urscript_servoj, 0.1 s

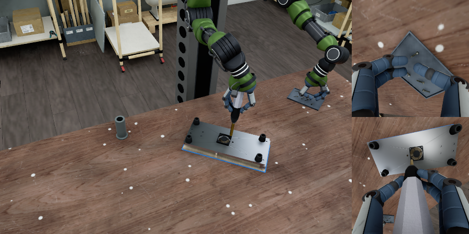R joints 25 6 100 32 -81 127, 525 -363 952, 1 0 -100, -86 -50 -1, 19, tips 0 -16 145, 12 20 146, -12 19 146. L joints -9 21 53 25 -87 60, 552 125 784, 12 17 -98, -57 -80 -21, 9, tips 0 14 129, 12 -13 131, -12 -12 131. Torso joints 743. Base. Camera 1071 -1044 1683, -59 44 -68, 59 81 2
servoj([0.4362, 0.1097, 1.7444, 0.5660, -1.4189, 2.2154]) # right
rq_move(217) # right
set_thumb([0.000, -0.016, 0.145]) # right
set_index([0.012, 0.020, 0.146]) # right
set_middle([-0.012, 0.019, 0.146]) # right
servoj([-0.1576, 0.3711, 0.9194, 0.4354, -1.5269, 1.0385]) # left
rq_move(237) # left
set_thumb([0.000, 0.014, 0.129]) # left
set_index([0.012, -0.013, 0.131]) # left
set_middle([-0.012, -0.012, 0.131]) # left
set_torso([0.743])
set_base([0.000, 0.000, 0.0000])

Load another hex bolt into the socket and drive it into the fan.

servoj([0.4387, 0.1085, 1.7359, 0.5733, -1.4128, 2.2108]) # right
rq_move(247) # right
set_thumb([0.000, 0.011, 0.131]) # right
set_index([0.012, -0.005, 0.135]) # right
set_middle([-0.012, -0.005, 0.136]) # right
set_thumb([0.000, 0.013, 0.129]) # left
set_index([0.012, -0.012, 0.131]) # left
set_base([0.000, 0.000, 0.0003])
